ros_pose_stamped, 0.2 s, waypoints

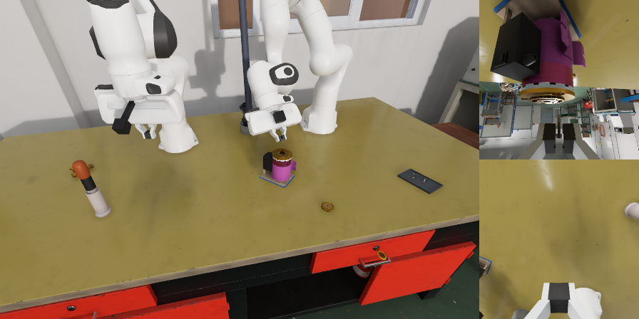R 501 -367 291, 0 0 -100, -28 -96 0, 0. L 367 36 153, 66 17 -73, -23 97 2, 6. Camera 1067 -222 563, -82 12 -56, 18 98 -4
right_pose: {position: {x: 0.5009, y: -0.3669, z: 0.2914}, orientation: {x: -0.990, y: 0.140, z: 0.000, w: 0.001}}
right_gripper: {position: 0.0000}
left_pose: {position: {x: 0.3668, y: 0.0358, z: 0.1529}, orientation: {x: -0.106, y: 0.925, z: 0.050, w: 0.362}}
left_gripper: {position: 0.0061}

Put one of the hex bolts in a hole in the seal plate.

right_gripper: {position: 0.0004}
left_pose: {position: {x: 0.3667, y: 0.0357, z: 0.1408}, orientation: {x: -0.109, y: 0.922, z: 0.054, w: 0.367}}
left_gripper: {position: 0.0036}
